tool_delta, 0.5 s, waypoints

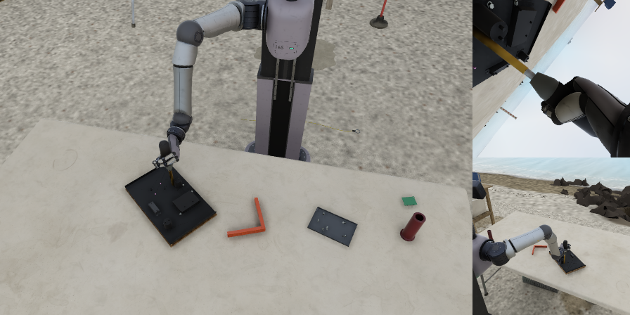R -281 960 798, -77 23 -60, 61 -4 -79, 0, tips 12 32 101, 17 37 103, 5 36 101, -11 38 103. Base. Camera 1125, -1 76 65, 100 1 0

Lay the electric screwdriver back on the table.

R435504483500499500500t502516494i497476483m499498498r500501500 B500500500
